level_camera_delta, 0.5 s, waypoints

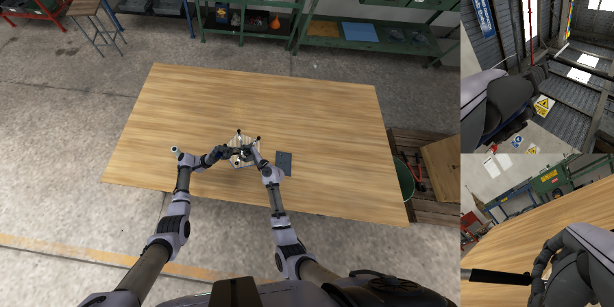R 43 764 298, -89 43 15, 18 3 98, 0, tips 15 40 108, 21 51 110, 5 44 67, -12 42 59, -27 39 53. L 1 588 195, 78 -35 -53, -22 63 -74, 0, tips 66 -94 79, 22 -46 77, 5 -42 75, -11 -39 73, -28 -45 74. Base. Camera 890, 0 93 36, 100 0 0

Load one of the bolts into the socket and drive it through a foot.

R498499500501503501500t501504498i500496497m500500499r500500500l500500499 L500499500500500500500t498499500i500500497m500498496r500499495l500500498 B500500500
